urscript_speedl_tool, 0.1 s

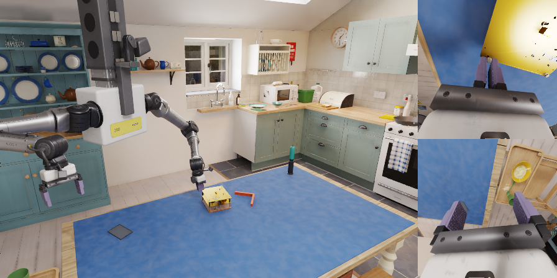R -494 459 795, 13 98 -12, -67 0 -74, 94. L -60 815 1496, 13 99 6, 45 0 -89, 8. Base. Camera 912, 0 31 95, 100 1 0

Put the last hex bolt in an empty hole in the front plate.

speedl(in_tool([0.000, 0.000, 0.000, 0.00, 0.00, 0.00]), a=5) # right
rq_move(0) # right
speedl(in_tool([0.000, 0.000, 0.000, 0.00, 0.00, 0.00]), a=5) # left
rq_move(255) # left
set_base([0.000, 0.000, 0.00])
